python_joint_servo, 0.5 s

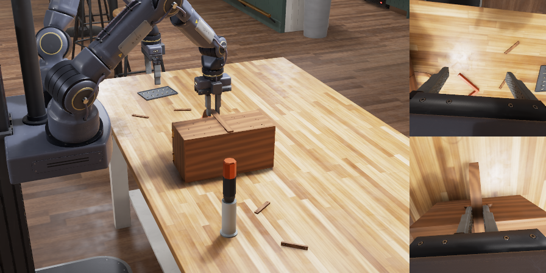R joints -21 57 -1 82 -23 50 -53, 523 -26 917, 1 0 -100, 100 -2 1, 19. L joints -11 23 -14 118 -23 41 16, 391 230 973, 1 0 -100, 0 100 0, 110. Torso joints 580. Base. Camera -86 -1660 1673, 30 85 -44, 94 -34 -1
right.servo_j([-0.367, 0.992, -0.024, 1.431, -0.403, 0.878, -0.919])
right.gripper.move(0.019)
left.servo_j([-0.196, 0.403, -0.243, 2.060, -0.395, 0.718, 0.274])
left.gripper.move(0.110)
torso.move(0.580)
base.move(0.000, 0.000, 0.000)

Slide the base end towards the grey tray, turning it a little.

right.servo_j([-0.428, 0.981, 0.018, 1.514, -0.442, 0.845, -0.963])
right.gripper.move(0.000)
left.servo_j([-0.192, 0.403, -0.241, 2.059, -0.391, 0.718, 0.270])
